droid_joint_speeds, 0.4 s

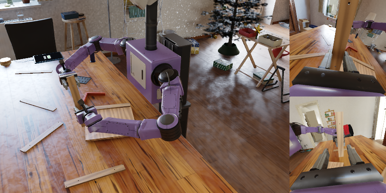R joints 72 68 95 107 162 60 -118, 470 -106 251, -1 100 0, 100 1 0, 58. L joints 68 63 97 111 149 43 -95, 478 62 205, 8 -98 -18, -99 -10 9, 35. Torso joints 694. Base. Camera 701 1264 987, -37 -77 -52, -90 44 0

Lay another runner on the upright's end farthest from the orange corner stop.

[-0.33, -0.20, 0.40, 0.05, -0.22, -0.24, 0.30, 0.39, -0.53, -0.40, 0.52, -0.18, -0.14, 0.16, -0.28, 0.73, 0.008, 0.000, 0.000, 0.000]
